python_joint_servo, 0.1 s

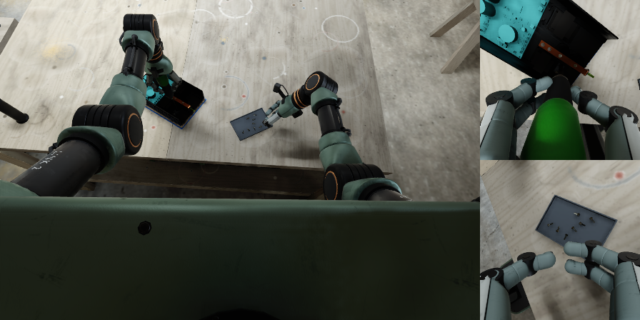R joints 25 -2 57 33 -79 29, 554 -92 96, 6 56 -83, 84 -48 -26, 9, tips 0 -14 129, 12 12 131, -12 13 131. L joints 45 2 43 0 -87 86, 635 261 160, 1 2 -100, -4 -100 -2, 20, tips 0 19 144, 12 -17 146, -12 -18 146. Torso joints 855. Base. Camera 109 0 830, 36 0 -93, 1 -100 0
right.servo_j([0.428, -0.030, 0.998, 0.581, -1.382, 0.504])
right.gripper.move(0.009)
right.move_thumb(0.000, -0.014, 0.129)
right.move_index(0.012, 0.012, 0.131)
right.move_middle(-0.012, 0.013, 0.131)
left.servo_j([0.777, 0.034, 0.755, 0.005, -1.517, 1.504])
left.gripper.move(0.020)
left.move_thumb(0.000, 0.019, 0.144)
left.move_index(0.012, -0.017, 0.146)
left.move_middle(-0.012, -0.018, 0.146)
torso.move(0.855)
base.move(0.000, 0.000, 0.000)

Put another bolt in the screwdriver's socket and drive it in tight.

right.servo_j([0.430, -0.031, 0.997, 0.580, -1.382, 0.504])
left.servo_j([0.774, 0.034, 0.760, 0.005, -1.519, 1.505])
left.gripper.move(0.005)
left.move_thumb(0.000, -0.012, 0.127)
left.move_index(0.012, 0.006, 0.135)
left.move_middle(-0.012, 0.006, 0.135)
